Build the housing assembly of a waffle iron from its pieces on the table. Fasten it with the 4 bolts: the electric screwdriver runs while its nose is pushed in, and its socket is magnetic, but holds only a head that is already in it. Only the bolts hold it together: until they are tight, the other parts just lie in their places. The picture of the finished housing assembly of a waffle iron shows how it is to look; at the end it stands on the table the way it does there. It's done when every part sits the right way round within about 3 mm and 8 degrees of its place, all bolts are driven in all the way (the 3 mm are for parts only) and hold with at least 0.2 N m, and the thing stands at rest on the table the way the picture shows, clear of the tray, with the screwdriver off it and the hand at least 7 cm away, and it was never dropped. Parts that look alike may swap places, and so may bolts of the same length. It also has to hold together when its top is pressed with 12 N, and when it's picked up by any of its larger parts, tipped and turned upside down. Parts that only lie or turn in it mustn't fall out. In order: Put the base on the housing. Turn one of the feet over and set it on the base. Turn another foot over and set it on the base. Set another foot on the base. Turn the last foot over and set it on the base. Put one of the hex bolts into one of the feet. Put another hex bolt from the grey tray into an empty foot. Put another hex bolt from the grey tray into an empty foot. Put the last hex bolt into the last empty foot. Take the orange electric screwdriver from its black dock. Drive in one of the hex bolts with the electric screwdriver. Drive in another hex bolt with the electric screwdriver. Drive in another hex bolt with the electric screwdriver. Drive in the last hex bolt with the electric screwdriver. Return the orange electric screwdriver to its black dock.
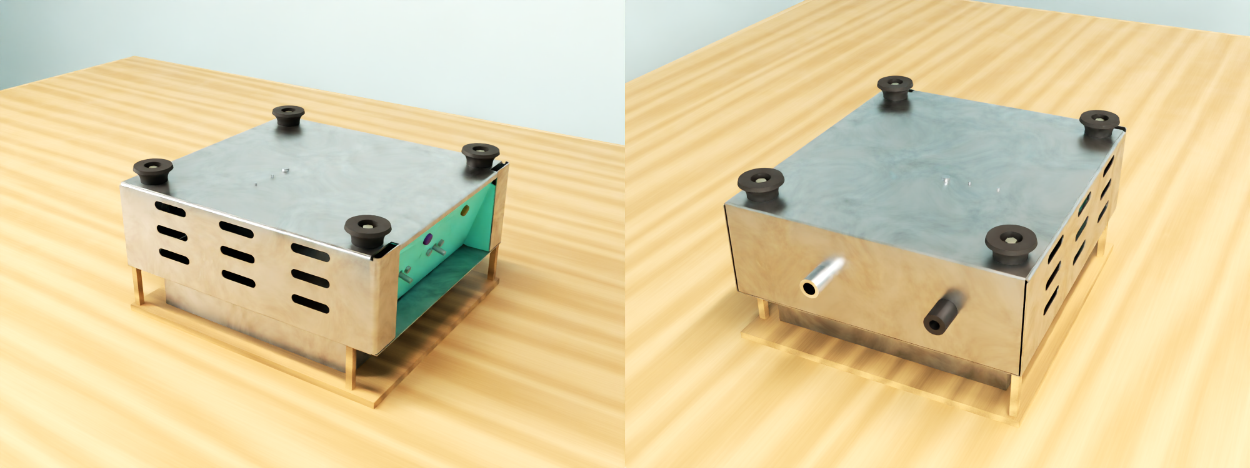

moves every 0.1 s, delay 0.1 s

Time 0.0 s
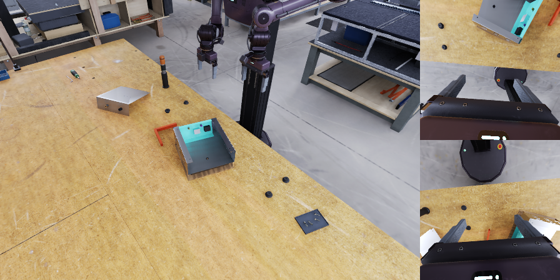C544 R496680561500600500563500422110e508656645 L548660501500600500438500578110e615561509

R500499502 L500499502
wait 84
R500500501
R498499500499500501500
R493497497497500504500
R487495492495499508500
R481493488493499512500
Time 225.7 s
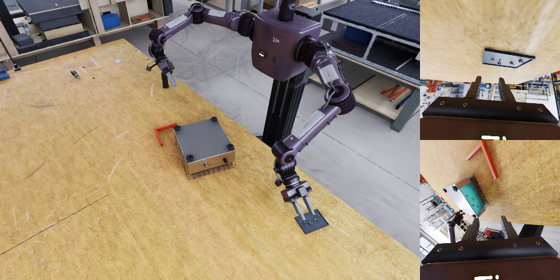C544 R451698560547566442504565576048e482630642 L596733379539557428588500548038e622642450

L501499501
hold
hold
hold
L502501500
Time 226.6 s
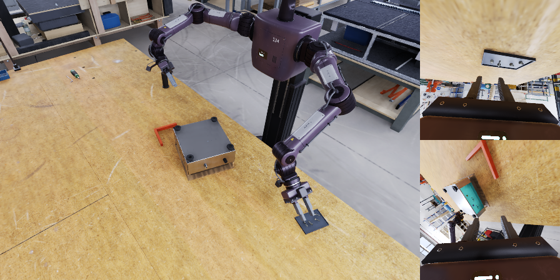C544 R451698560547566442504565576048e482630642 L597735379539557428588501548036e621643450

L501510500500500500503
L500508500500500500497
L501505501
hold
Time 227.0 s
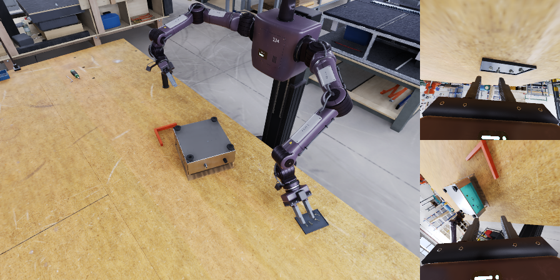C544 R451698560547566442504565576048e482630642 L597739378540557428587500549039e619646451

hold
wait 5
L501499500500500500503
hold
hold
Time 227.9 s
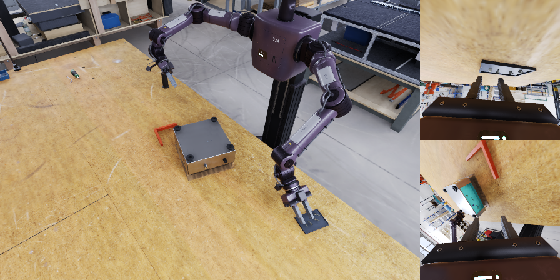C544 R451698560547566442504565576048e482630642 L597740378540557428587500549036e619646451

hold
L500499501500500500497
hold
hold
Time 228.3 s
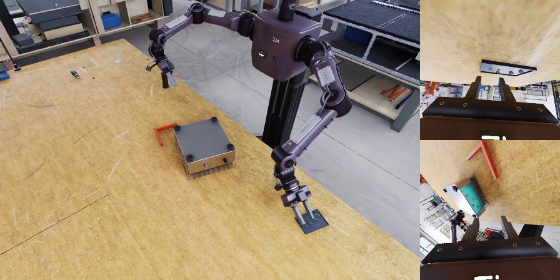C544 R451698560547566442504565576048e482630642 L597740378540557428587500549036e619646451

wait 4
L501499501500500500503
hold
hold
L501499500499500500497
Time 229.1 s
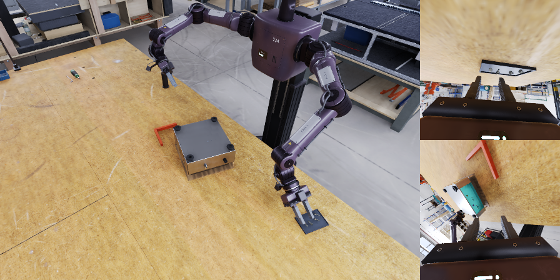C544 R451698560547566442504565576048e482630642 L597740379540557428587500549039e619646451

hold
L501500501
L500501501
L500502501500500500497
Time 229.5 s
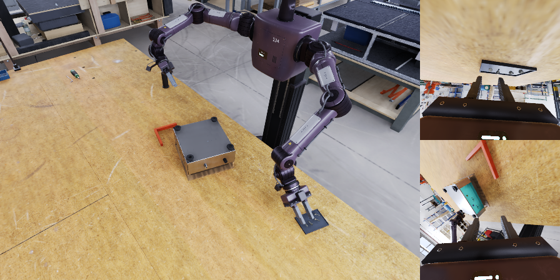C544 R451698560547566442504565576048e482630642 L597740378540557428587500549036e619646451

L501502500
L502503500500500501497
L502503501
L502502501500500500497
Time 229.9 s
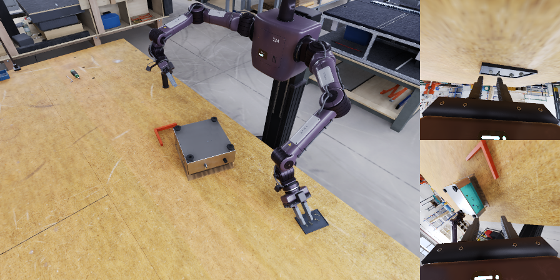C544 R451698560547566442504565576048e482630642 L597741378540557428587501549030e619647451

L501501500
L500500500500500500497
hold
L501499501500500500497
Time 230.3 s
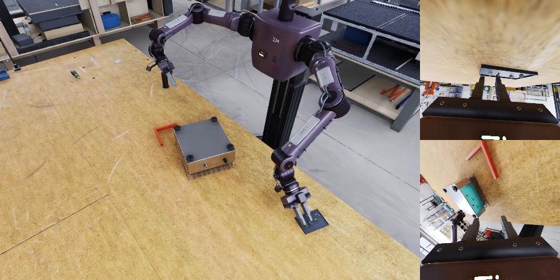C544 R451698560547566442504565576048e482630642 L597742378540557428587501549024e618647451

hold
L501499501500500500497
hold
L500499501500500500497
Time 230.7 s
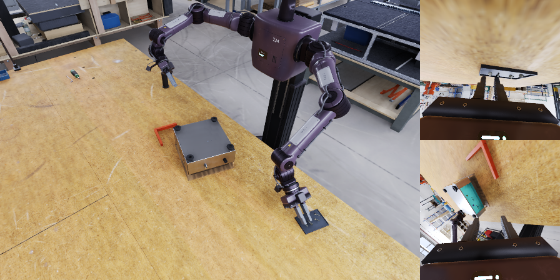C544 R451698560547566442504565576048e482630642 L597742378540557428587500549018e618647451

hold
L501499500500500500497
hold
L502500501
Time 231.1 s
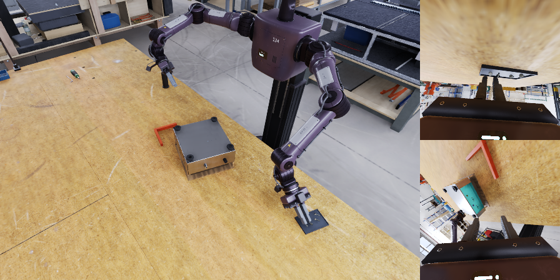C544 R451698560547566442504565576048e482630642 L597742378540557428587500549012e618647451

L501502501
L501503501
L500504501
L501504500
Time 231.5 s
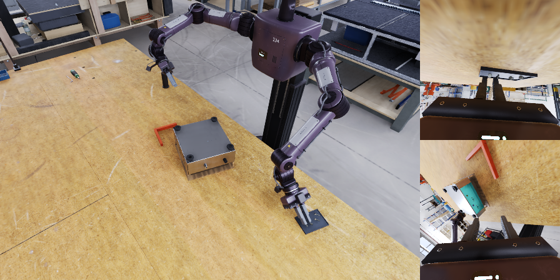C544 R451698560547566442504565576048e482630642 L597743378540557428587500549012e618648451

L501503500
L501502501
L501501501
hold
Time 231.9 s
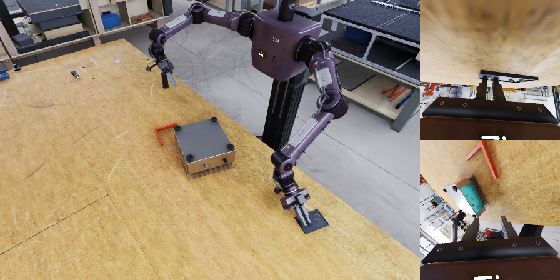C544 R451698560547566441504565576048e482630642 L597745378540557428587500549012e617649451

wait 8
L501501501500500500497
L501501501500500500508
hold
hold
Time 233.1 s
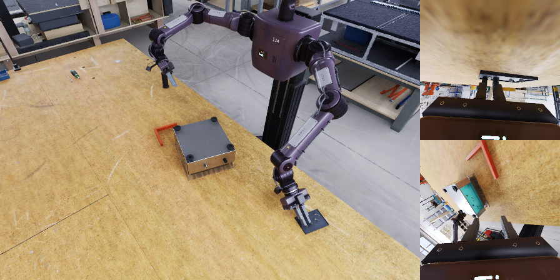C544 R451698560547566441504565576048e482630642 L597744378540556428587500549012e617649451

hold
L501501501501500501497
L501501501501500501497
hold
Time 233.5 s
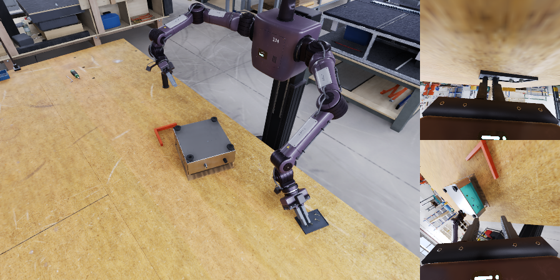C544 R451698560547566441504565576048e482630642 L597745378540557428587500549010e617649451

L501500500500500500500
L501500500500500500508
L501500500500500500508
hold
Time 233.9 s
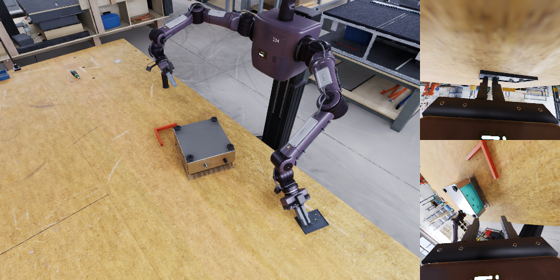C544 R451698560547566441504565576048e482630642 L597745378540557428587500549009e617649451

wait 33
L501499501500500500514
L501497501500500500503
L500493500500500501500
L498486499
L495480499500500502500
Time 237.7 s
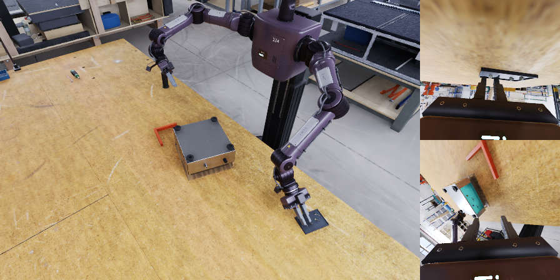C544 R451698560548566442504565576048e482630642 L597742378540557428587501549023e619647451

L489473499501501505493
L482469499501501507497
L476466499502501509500
L470465500502502511500
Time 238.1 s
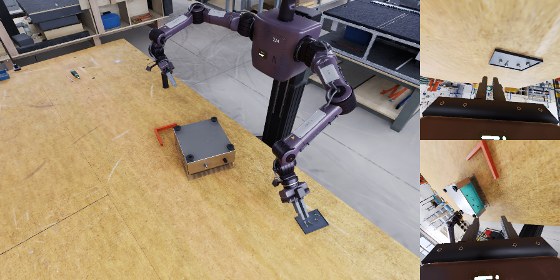C544 R451698560547566441504565576048e482630642 L589728377532562429588509548016e624640450

L466466502502503512500
L465468506503504512500
L465469509503504511500e501487500
Re498500496 L464471513503505511500
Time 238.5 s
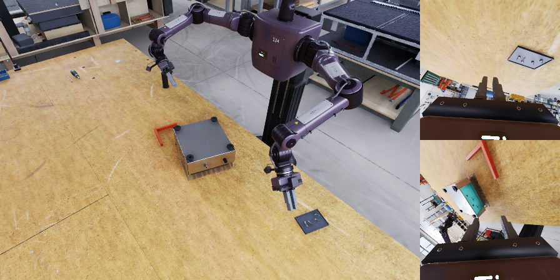C544 R451698560548566442504565576048e482629642 L573714379516570430587523543012e627634450

L463474517504506510500e496490500
L462475519505506509500
L459475521505506509500
L461481524506506507500
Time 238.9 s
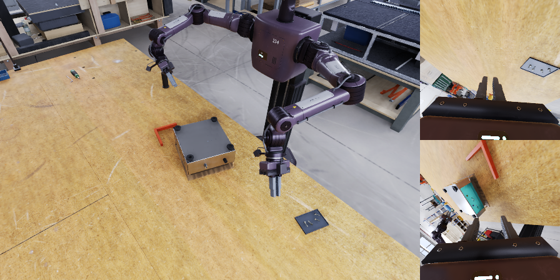C544 R451698560547566441504565576048e482631642 L555703388499576435587533537012e626630450

L462484527507507506500
L462486530507508505500
L464489533508508504500
L467491536510508502500e479493501
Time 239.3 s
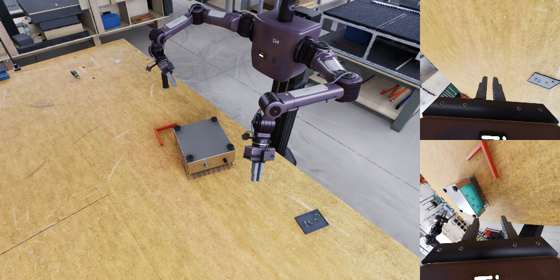C544 R451698560547566442504565576048e482631642 L538697401486582444588536531012e620628450

L470494539512508501500
L473496542514508500500
L476499545516509498500e475490504
L479499547517509497500e473483506
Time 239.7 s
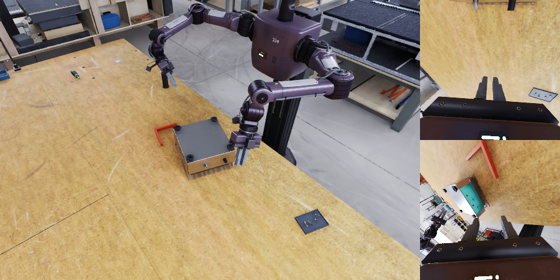C544 R451698560548566442504565576048e482630642 L525695420481592465592529526012e611624451

L484501549519508496500e473482508
L490504551521508494500e474483509
L496506551523508493500e475485510
L502509549524507493500e477488510
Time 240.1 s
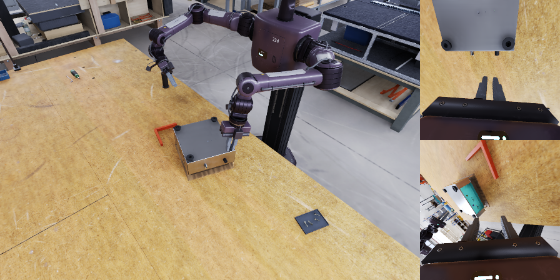C544 R451698560548566441504565576048e482630642 L519696439486599493596516522012e604618454

L507511542522505494500e482496507
L508512533519504495500
L508515521513503496500
L506514511507501498500
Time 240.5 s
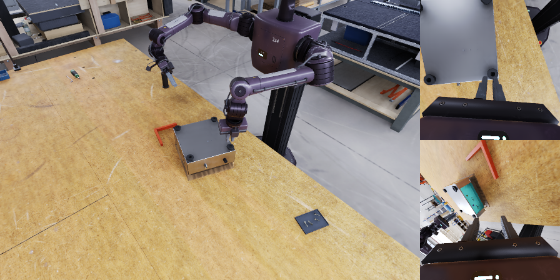C544 R451698560547566441504565576048e482630642 L522703457496597525599500516012e596617456

L504510505503500499500
L502506502
hold
L502501500
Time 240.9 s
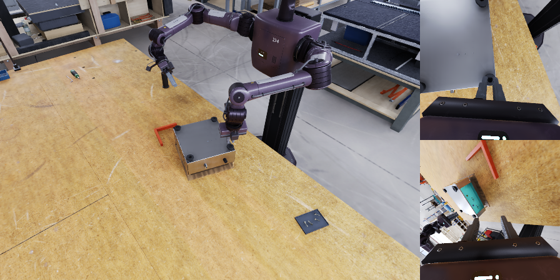C544 R451698560548566441504565576048e482630642 L522706459497596528599498516012e596619456

hold
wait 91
L501499500
L501496500
L502493499
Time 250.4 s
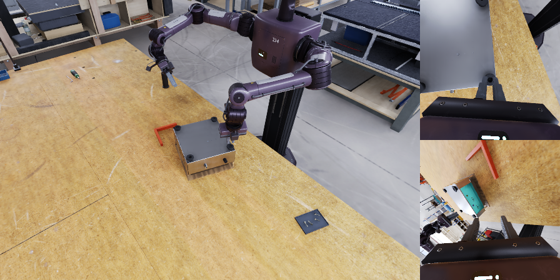C544 R451698560548566441504565576048e482630642 L522706458497596528599498516012e596619456

L505492496497500501500
L509493492493499502522
L515497484487497504500
L521502475482495506500
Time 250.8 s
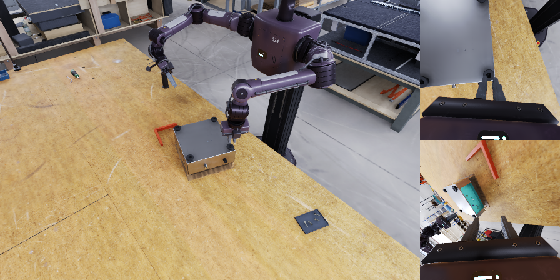C544 R451698560548566441504565576048e482630642 L525703454493598517598504518012e603617455

L526509467478494508500e537499493
L529513461475493508500
L532514460475492507500
L533514460477491506500
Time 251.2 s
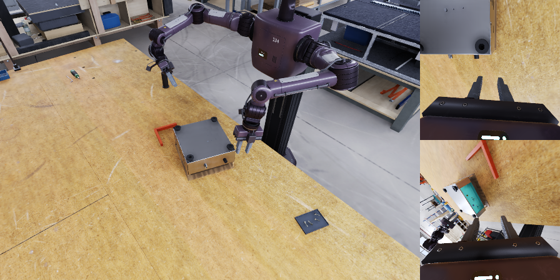C544 R451698560548566441504565576048e482630642 L538709438482596480595522524034e621618452

L533514461479490505500e529517498
L534515462481490503500
L535516463484491500500e520521499
L535516464486491499500
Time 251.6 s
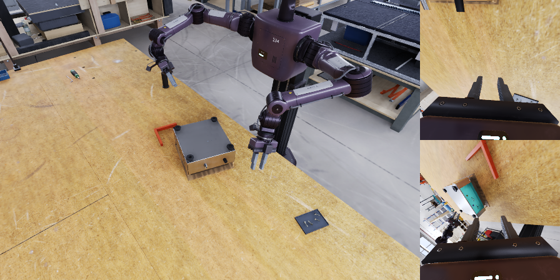C544 R451698560548566441504565576048e482629642 L552715421483585451589534529034e633627451

L538517464487490497500
L538516464489490495500e505514500
L538514464491491493500
L539513465492491490500
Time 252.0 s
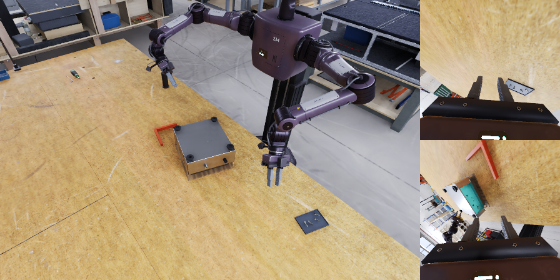C544 R451698560547566442504565576048e482630642 L569723404498577436587533537034e637632452

L539512466493492488500
L537513467494493486500
L537514467494493483500e475514496
L535514468495494482500
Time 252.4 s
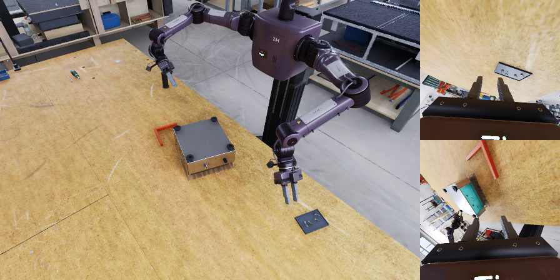C544 R451698560547566442504565576048e482630642 L584728390519569430588520543034e633634451

L529515474496496484500
L522516480497497487500
L515516488498498491500
L508514495499500495500
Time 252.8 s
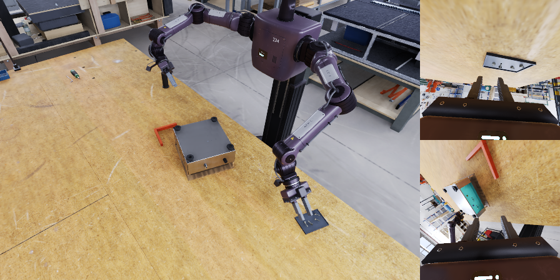C544 R451698560547566442504565576048e482630642 L596737378539558428587502549034e620643450

L503511499500500498500
L502507500e497510501
hold
L501500501
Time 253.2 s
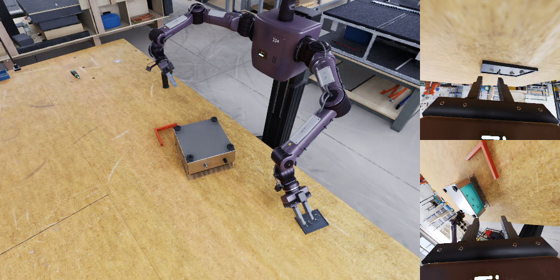C544 R451698560547566442504565576048e482631642 L597740378540557428587500549034e619646451

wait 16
L501499501500500500497
L501500501500500500508
L501501501
L501502501500501500500
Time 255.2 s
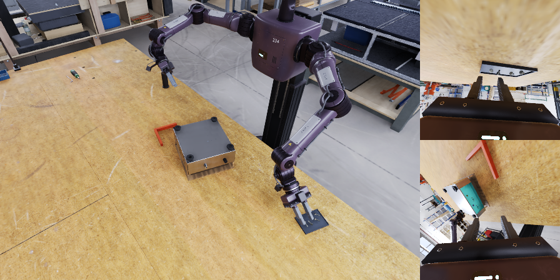C544 R451698560547566442504565576048e482630642 L597740378540557428587500549034e619646451

L501502501
L502502501500501500497
L502502502
L501501502500501501500
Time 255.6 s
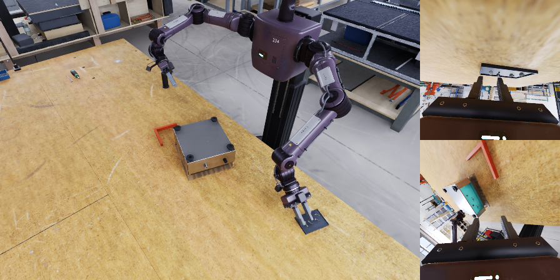C544 R451698560547566442504565576048e482630642 L597742378539557428588500547032e619647451

L500500501500501501508
L501500500500500500497
hold
hold
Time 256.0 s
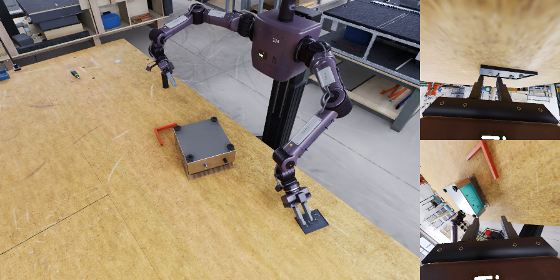C544 R451698560547566442504565576048e482630642 L597742378538558428588500547029e620647451

L501499501499500500508
L501499501499500500497
L501499501
hold
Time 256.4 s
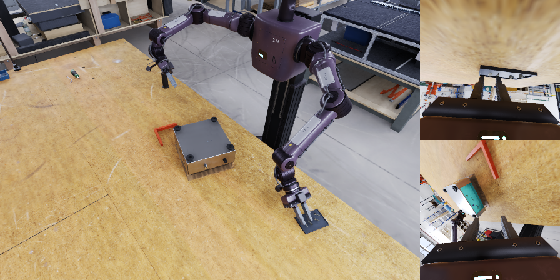C544 R451698560547566442504565576048e482630642 L597742378538557427588500547025e620647451

hold
L501499501500500500497
hold
L500499500500500500497
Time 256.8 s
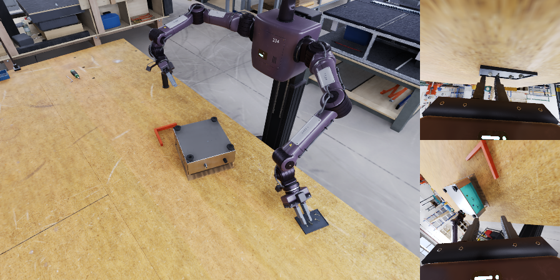C544 R451698560547566442504565576048e482630642 L597742378538557427588500547020e620647451

hold
L501499501500500500497
hold
hold
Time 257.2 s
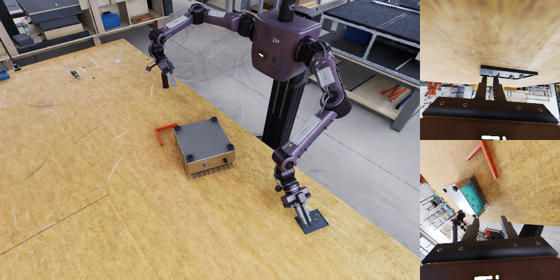C544 R451698560547566442504565576048e482630642 L597742378538557427588500547014e620647451

hold
L501501500
L501503501
L501504501500500500503
L500504501500500500503
